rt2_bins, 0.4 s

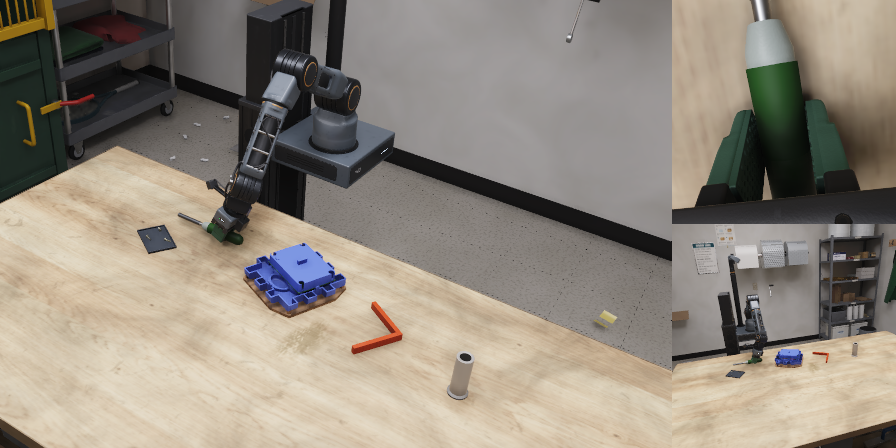R 17 -501 788, -41 0 -91, -1 100 0, 30. Base. Camera 1100 -1837 1964, -40 73 -55, 85 52 8

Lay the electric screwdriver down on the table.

0 127 128 123 128 130 128 255 128 128 128
